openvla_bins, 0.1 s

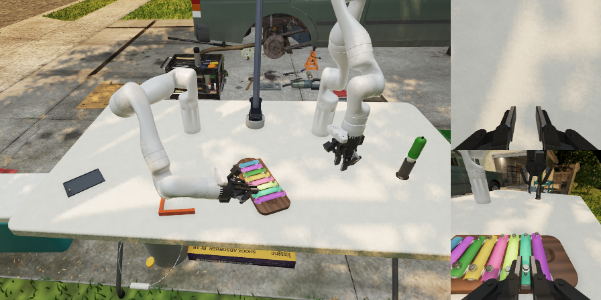R 98 147 989, 89 8 44, 32 57 -75, 11. L 438 47 1005, 3 78 62, -33 -58 74, 30. Camera 790, -3 -78 -62

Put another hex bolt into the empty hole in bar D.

128 129 129 128 128 128 3 128 128 128 128 128 128 89
